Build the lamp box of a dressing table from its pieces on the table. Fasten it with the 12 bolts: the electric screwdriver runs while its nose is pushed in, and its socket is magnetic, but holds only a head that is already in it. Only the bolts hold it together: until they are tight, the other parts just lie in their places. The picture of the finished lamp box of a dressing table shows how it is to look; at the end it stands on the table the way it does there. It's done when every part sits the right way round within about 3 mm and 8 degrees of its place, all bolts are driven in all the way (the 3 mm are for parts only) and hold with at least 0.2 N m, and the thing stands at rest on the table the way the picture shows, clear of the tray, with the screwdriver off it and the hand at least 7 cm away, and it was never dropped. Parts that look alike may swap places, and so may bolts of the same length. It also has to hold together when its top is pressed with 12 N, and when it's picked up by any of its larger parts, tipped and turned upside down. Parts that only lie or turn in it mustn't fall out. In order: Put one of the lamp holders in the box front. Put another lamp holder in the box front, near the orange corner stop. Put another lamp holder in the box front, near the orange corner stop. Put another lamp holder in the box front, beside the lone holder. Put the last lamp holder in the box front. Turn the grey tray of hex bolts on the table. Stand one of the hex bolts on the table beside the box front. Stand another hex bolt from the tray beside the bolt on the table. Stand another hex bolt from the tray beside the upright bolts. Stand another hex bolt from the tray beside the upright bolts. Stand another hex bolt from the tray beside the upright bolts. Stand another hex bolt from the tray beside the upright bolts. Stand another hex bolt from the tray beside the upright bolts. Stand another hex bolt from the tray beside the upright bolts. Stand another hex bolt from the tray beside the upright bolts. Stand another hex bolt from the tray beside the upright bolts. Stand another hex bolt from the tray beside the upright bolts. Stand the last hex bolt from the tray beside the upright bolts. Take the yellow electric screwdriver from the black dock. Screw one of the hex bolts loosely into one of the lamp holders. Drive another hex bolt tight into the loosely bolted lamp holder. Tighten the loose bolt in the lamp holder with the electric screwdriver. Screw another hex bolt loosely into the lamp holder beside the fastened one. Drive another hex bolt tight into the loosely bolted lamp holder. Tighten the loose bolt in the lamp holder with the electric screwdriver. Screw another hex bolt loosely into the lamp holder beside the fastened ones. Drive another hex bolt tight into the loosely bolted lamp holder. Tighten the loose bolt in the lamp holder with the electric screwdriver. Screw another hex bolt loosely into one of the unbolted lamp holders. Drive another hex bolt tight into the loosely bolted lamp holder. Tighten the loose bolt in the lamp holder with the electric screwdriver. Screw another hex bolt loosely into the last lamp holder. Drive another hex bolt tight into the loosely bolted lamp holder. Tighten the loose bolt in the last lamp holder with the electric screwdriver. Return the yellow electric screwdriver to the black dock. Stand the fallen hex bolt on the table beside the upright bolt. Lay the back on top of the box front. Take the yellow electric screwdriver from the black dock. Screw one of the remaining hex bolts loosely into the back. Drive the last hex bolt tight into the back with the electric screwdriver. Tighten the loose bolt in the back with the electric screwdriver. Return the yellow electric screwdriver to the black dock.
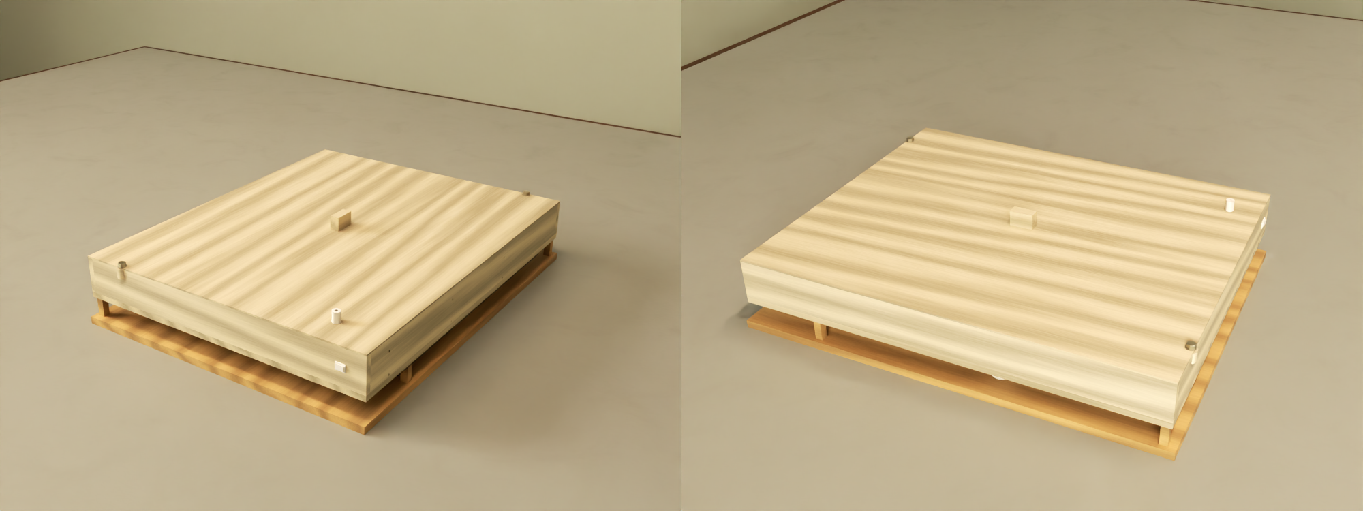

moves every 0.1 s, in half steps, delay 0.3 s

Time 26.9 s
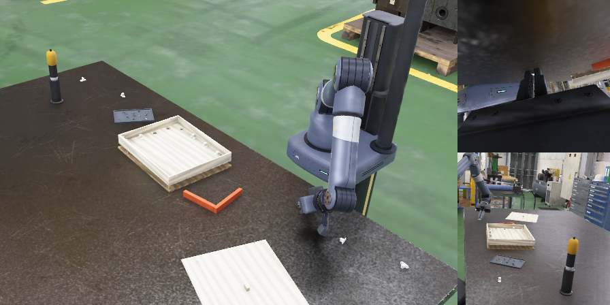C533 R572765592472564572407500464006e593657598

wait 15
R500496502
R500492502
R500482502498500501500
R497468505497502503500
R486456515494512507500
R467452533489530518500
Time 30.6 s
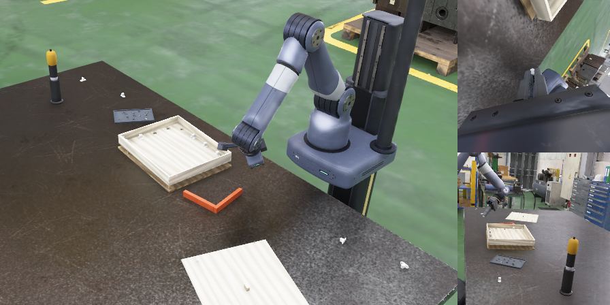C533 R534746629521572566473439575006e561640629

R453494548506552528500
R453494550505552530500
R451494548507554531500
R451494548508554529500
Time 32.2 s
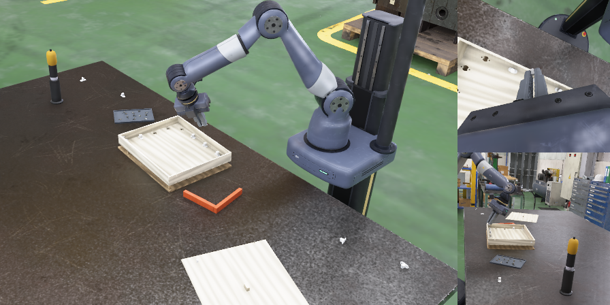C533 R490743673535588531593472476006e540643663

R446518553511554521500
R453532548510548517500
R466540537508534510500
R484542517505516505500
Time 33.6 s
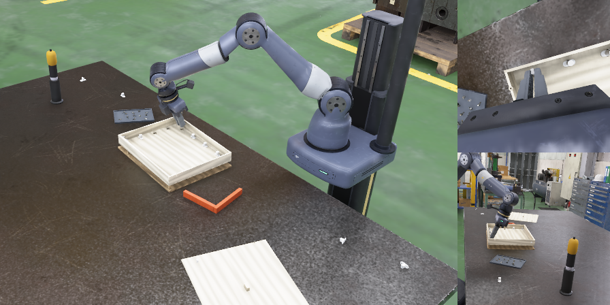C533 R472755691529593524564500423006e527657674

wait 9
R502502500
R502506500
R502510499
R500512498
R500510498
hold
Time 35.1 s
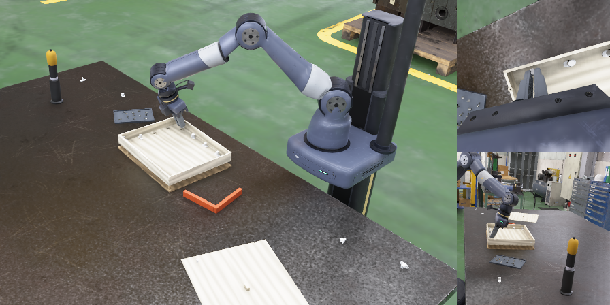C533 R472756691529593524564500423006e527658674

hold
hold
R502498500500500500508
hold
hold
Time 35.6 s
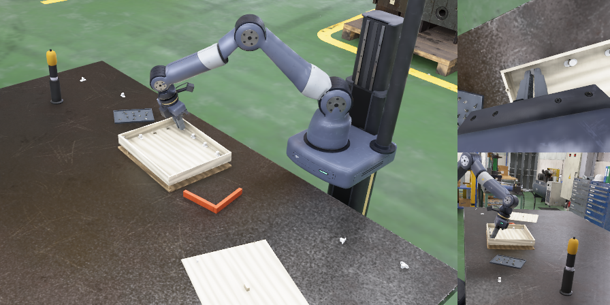C533 R472758690529593524564500423006e526659674

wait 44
R502496500
R502492500
R500480498
R500464498
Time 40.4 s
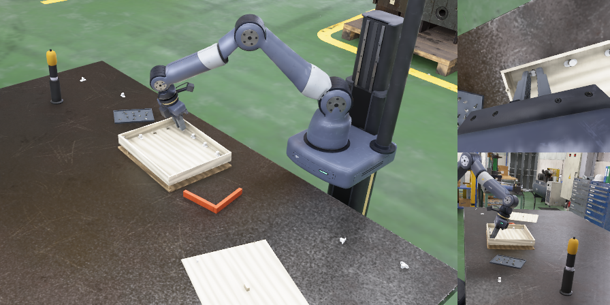C533 R472758690530593524564500423014e526659674

R512448486500496502540
R533442465497492503540
R555446443496486501540
R568460432494482499534
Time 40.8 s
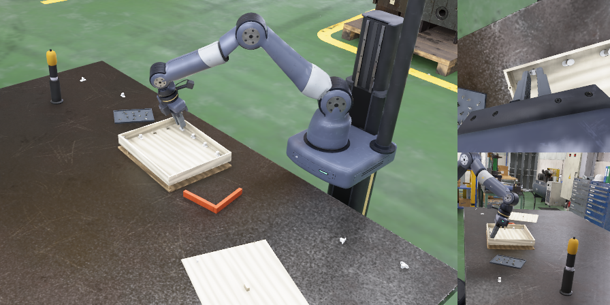C533 R472754690529593524564500423014e527657674

R572472425495480497500
R574480423495478495500
R575484421495476495500
R572488423493474496500
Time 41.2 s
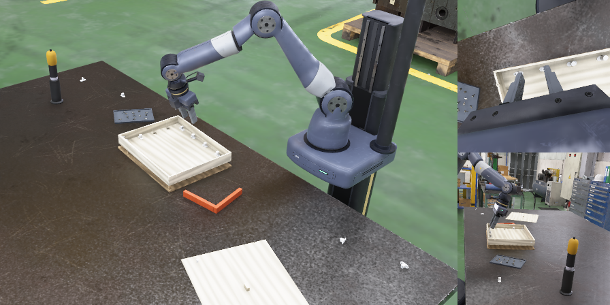C533 R482743679526594524571498429044e539644669

R574490423493474496500
R574492425495474497500
R575492421495472497500
R573494421495470497500
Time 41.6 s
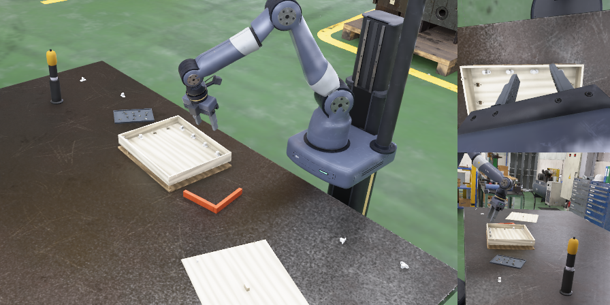C533 R497740662524594525583494444060e551635661

R572494423494468499500
R572496425492468498500
R572496425492468500500
R574496425492466500500
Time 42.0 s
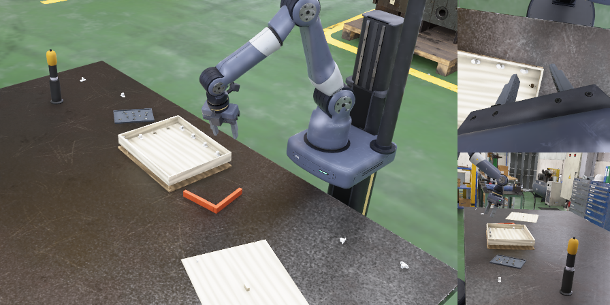C533 R513738645520594526592490463060e562630655

R574496425492466500500
R572498423492464500500
R573498421489464502500
R575496421487464501500
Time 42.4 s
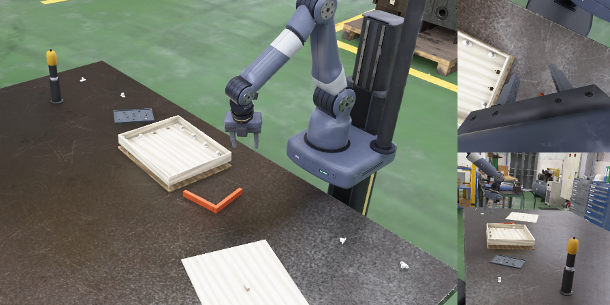C533 R529737628513596526599489488060e573626651

R575494421487464501500
R573496421490464500500
R573498421488466499500
R570500422488468499500
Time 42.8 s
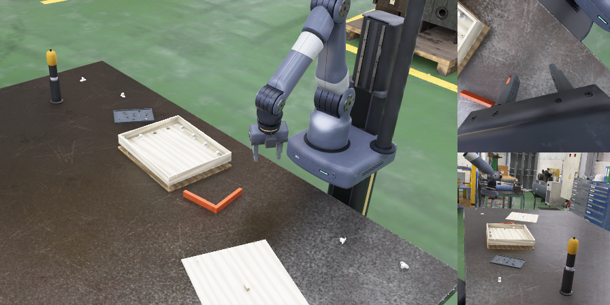C533 R545737611505597522598491516060e582624648

R570502422488468499500
R573502421486470499500
R573502419486472499500
R573504421486472499500
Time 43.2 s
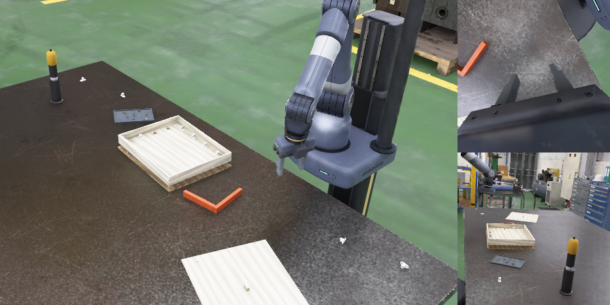C533 R561737594500599515590494542060e588624644

R573510421488474497500
R573514421488476497500
R567522426491480496500
R556526437493484496500
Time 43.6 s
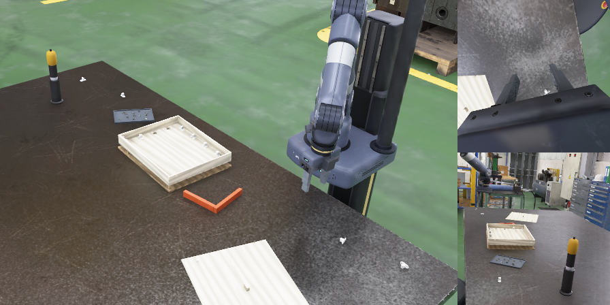C533 R577737576497600506579498562060e593626638

R540530452497488497500
R524530471499492498500
R512524486500496498500
R505514495
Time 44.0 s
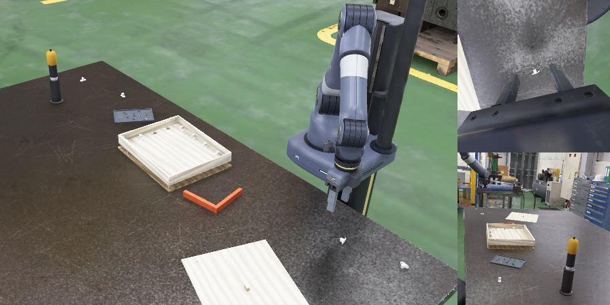C533 R592742561499600500568501573060e598631627

R500508498
R500502502500500500500
hold
hold
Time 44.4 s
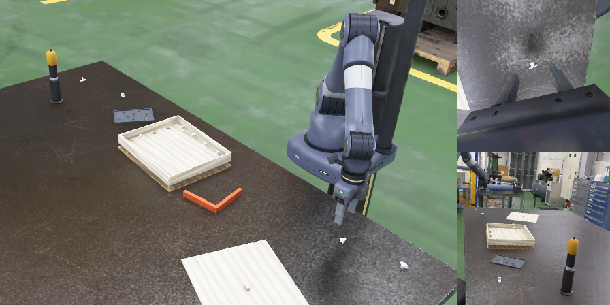C533 R596747556500600500565500576060e599634621

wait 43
R500500502500500498460
R500498500499498494460
R498500500497496485461
R498504500496494472500
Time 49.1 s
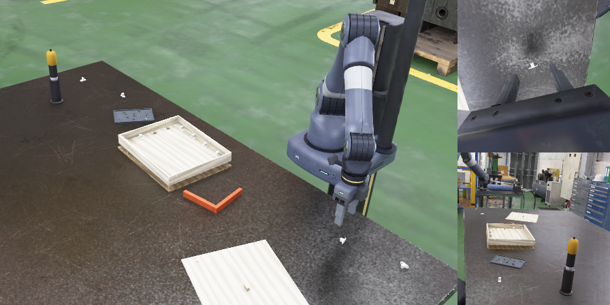C533 R596748556500600500565500576060e599635621

R500510500493490461500
R500514498486490455500
R499516498480492454500
R499518498475494457500
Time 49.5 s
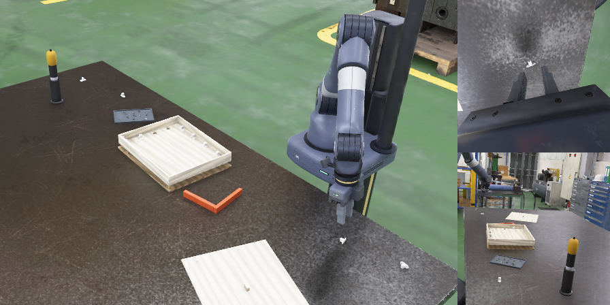C533 R596749556515599499561492578026e596635621

R500520498471496458500
R500518498468498463500
R500516498466502469500
R500516498467506476500
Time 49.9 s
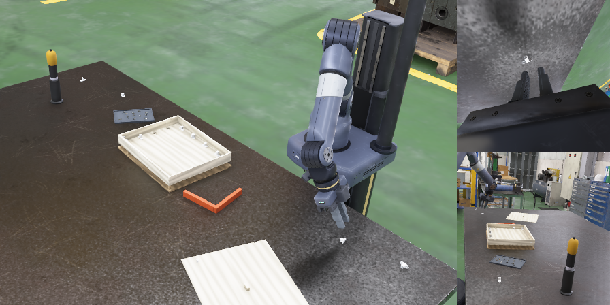C533 R596753555547587485552485584018e586638618

R499516498471508485500
R499512498480506491500
R500508500489504495500
hold
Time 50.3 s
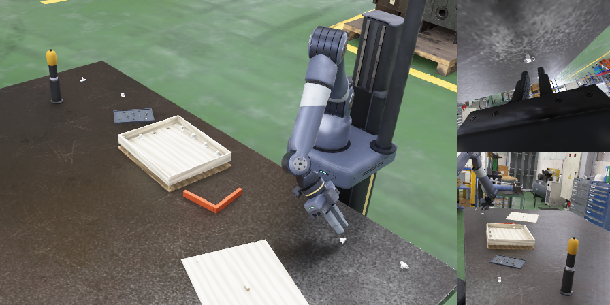C533 R596757554563569465552495585018e577643615

R500500502
hold
hold
hold
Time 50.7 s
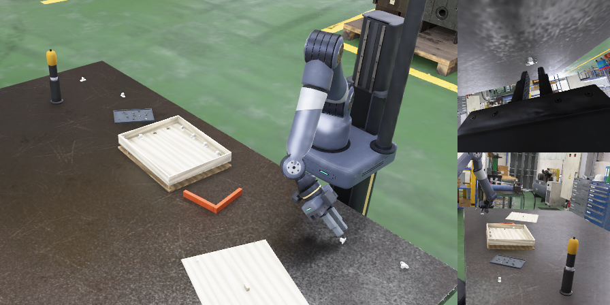C533 R596759554564564458555500584018e574646613

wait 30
R501506502500500500496
R504516501
R504524499
R504526499
R502520499
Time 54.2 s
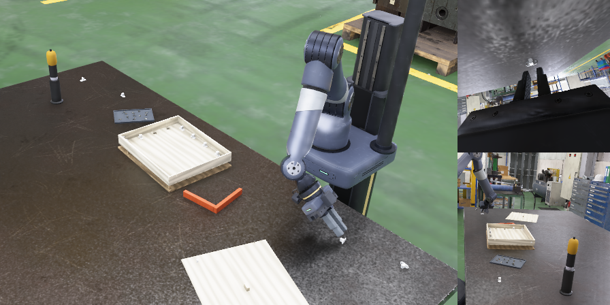C533 R596760554564564458554500584014e574646613

hold
hold
R501498504
hold
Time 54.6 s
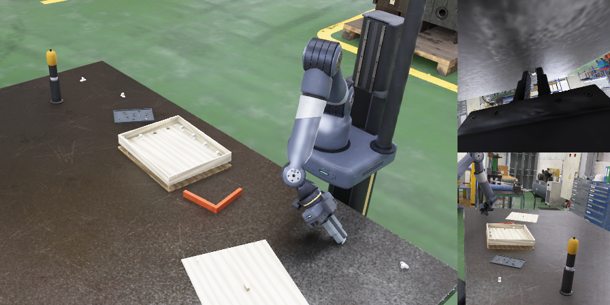C533 R597765553564564458555500584014e573650609

hold
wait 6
R500498502500500500497
hold
R500498502498500500497
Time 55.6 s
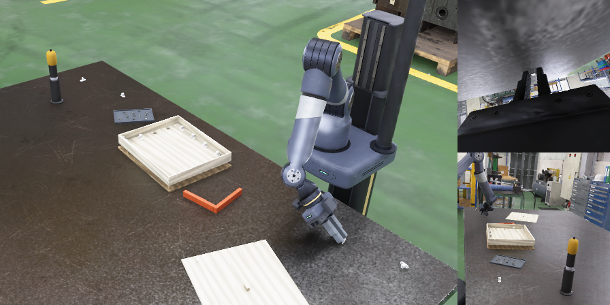C533 R597765553564564458555500584014e573650609

hold
R500500502500500500497
hold
hold
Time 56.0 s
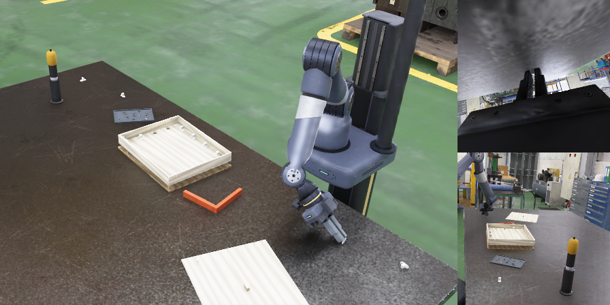C533 R597765553564564458554500584007e573650609

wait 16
R500498502
R500494500
R502488500501496504500
R501486502501486513500
R500488502502476525500
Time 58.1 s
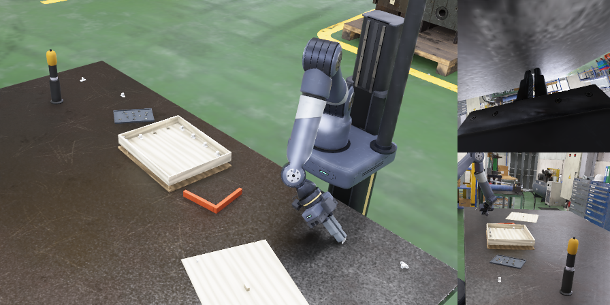C533 R597765553564564458555500584006e573650609

R498492501504466536500
R500496502502462542500
R500500502501460546500
R500500502501460548500
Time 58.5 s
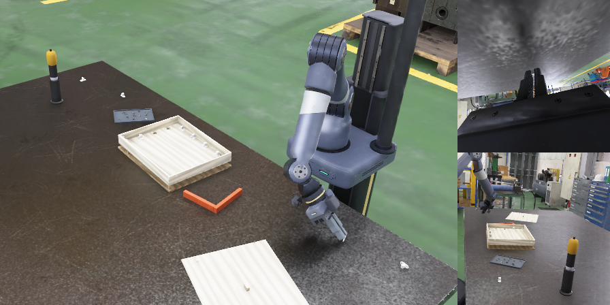C533 R597762553560573468543505590006e576647611

R500500502501462548500
R500498502499462547500
R499500504497462547500
R499500504497460549500
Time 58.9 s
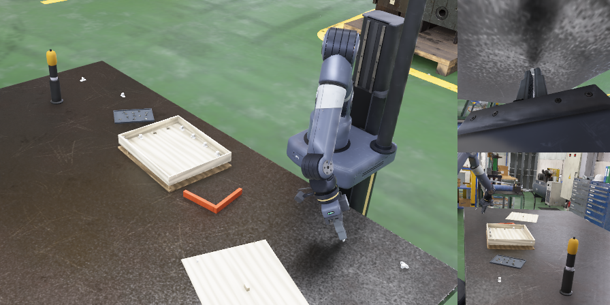C533 R596763553538591484510513599006e585643613

R499500504495460546500
R500500502493460546500
R500500502492458543500
R500500502492458541500
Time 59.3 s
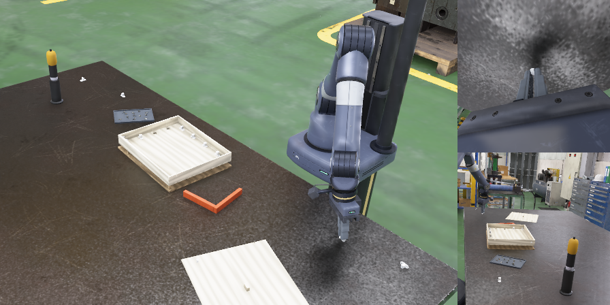C533 R596763553508599489476512596006e595640614

R500502502491460537500
R500502502493464529500
R500502502495474519500
R500500502498486510500
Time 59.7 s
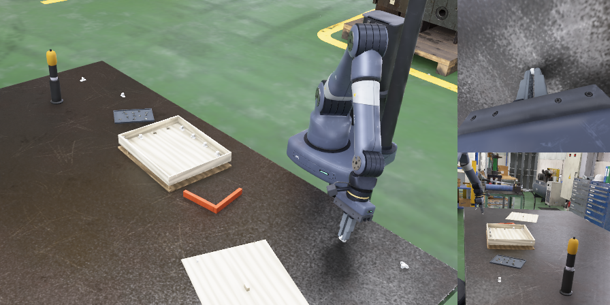C533 R597763553481596482445505583006e604639615

R498500501499494504500
hold
hold
hold
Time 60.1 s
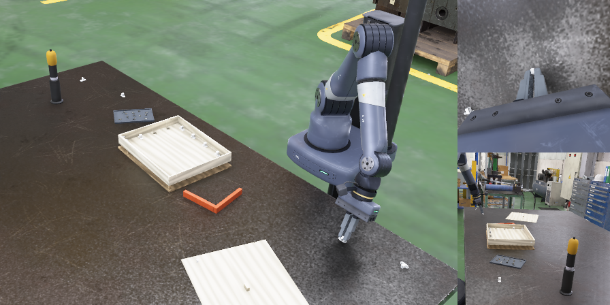C533 R597764553473593475432500573006e607639615

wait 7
R500500502
R499504504
R497508503
hold
hold
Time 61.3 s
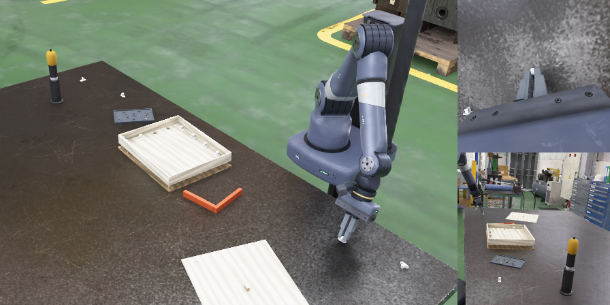C533 R596764553473593475431500573006e607639615

hold
R500498500500500500509
hold
hold
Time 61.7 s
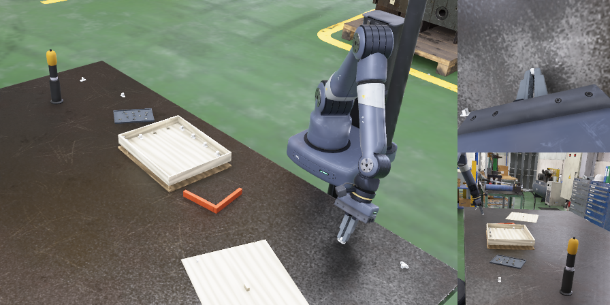C533 R596765553473593475431500573006e607640614

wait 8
R500500502
hold
hold
R500498502
hold
hold
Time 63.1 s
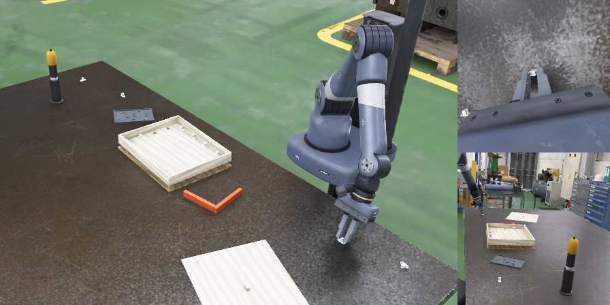C533 R596765553473593475431500573015e607640614

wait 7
R500496502
R500494502
R500484502
R501472504
R501472504503490503504
R500484502513474505500
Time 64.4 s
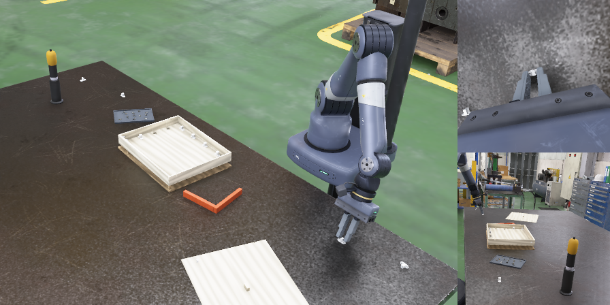C533 R596764553473593475431499573015e607639615

R498492500519460507500
R498498500521454507500
R500500502521452505500
R500500502522452503500
